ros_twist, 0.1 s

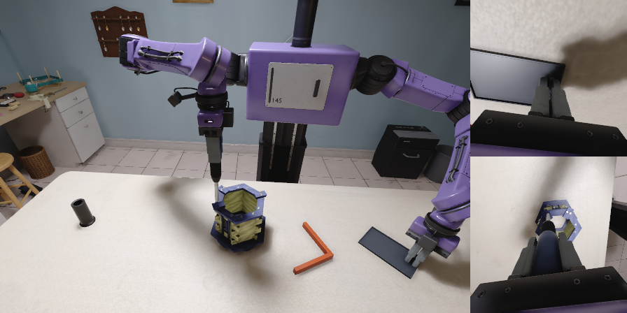R 433 -209 318, 0 2 -100, -100 -7 0, 34. L 443 366 17, 10 -10 -99, 69 73 0, 7. Base. Camera 889 -95 620, -82 -12 -56, -15 99 1

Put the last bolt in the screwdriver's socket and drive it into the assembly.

right_twist: {linear: {x: 0.000, y: 0.000, z: 0.000}, angular: {x: 0.00, y: 0.00, z: 0.00}}
right_gripper: {position: 0.025}
left_twist: {linear: {x: 0.000, y: 0.000, z: 0.000}, angular: {x: 0.00, y: 0.00, z: 0.00}}
left_gripper: {position: 0.004}
cmd_vel: {linear: {x: 0.000, y: 0.000}, angular: {z: 0.00}}
